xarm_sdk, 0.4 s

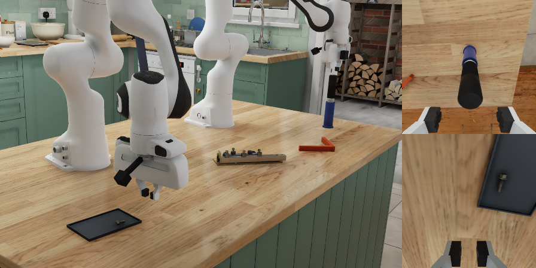R 500 -543 837, 0 2 -100, -100 -6 0, 17. L 430 666 1015, 0 -1 -100, 5 100 -1, 62. Camera 1260 -1361 1295, -58 77 -27, 79 61 3
right.set_servo_cartesian([500.0, -542.9, 837.4, -179.8, 1.0, -86.3])
right.set_gripper_position(177)
left.set_servo_cartesian([429.9, 666.0, 1014.8, -179.7, -0.2, 177.0])
left.set_gripper_position(657)

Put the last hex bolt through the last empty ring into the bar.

right.set_servo_cartesian([462.2, -603.9, 812.3, -179.7, 9.2, -89.7])
left.set_servo_cartesian([429.9, 666.0, 1015.0, -179.7, -0.2, 177.0])
